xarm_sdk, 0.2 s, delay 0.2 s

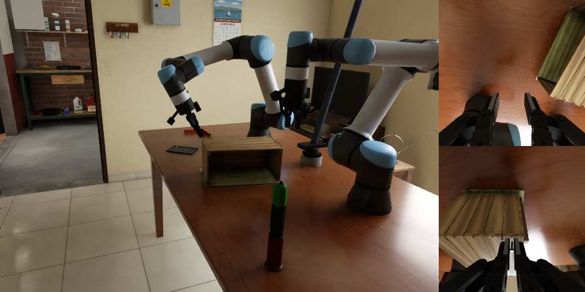R 557 -62 194, -46 9 -88, -20 -98 0, 6. L 329 280 300, -1 0 -100, 14 -99 0, 39. Camera 963 1176 561, -36 -88 -31, -93 37 2
right.set_servo_cartesian([556.9, -61.6, 194.4, 179.8, 27.8, -11.4])
right.set_gripper_position(59)
left.set_servo_cartesian([329.0, 280.2, 300.5, 180.0, 0.4, 7.9])
left.set_gripper_position(384)

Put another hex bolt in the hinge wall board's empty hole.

right.set_servo_cartesian([557.6, -61.4, 187.2, 179.8, 27.8, -11.4])
right.set_gripper_position(1)
